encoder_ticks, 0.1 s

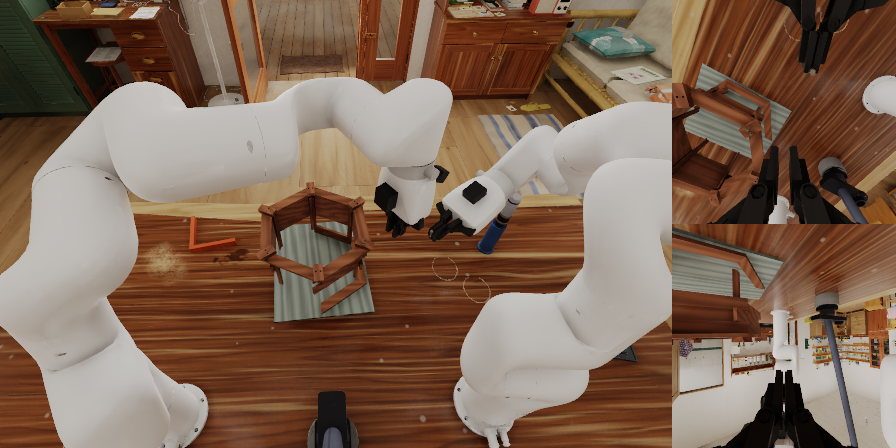R joints -6 6 -12 126 41 106 33, 362 -249 235, -46 81 -36, -87 -49 3, 2. L joints 52 12 10 89 -2 78 5, 328 -139 305, 0 0 -100, -83 -55 0, 11. Camera -83 -3 804, 64 -2 -77, -4 -100 0
1983,2115,1907,3479,2517,3259,2418,2,2636,2187,2160,3066,2023,2939,2109,11

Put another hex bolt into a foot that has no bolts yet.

2000,2107,1926,3508,2557,3254,2415,0,2650,2249,2172,2988,2009,2955,2093,11
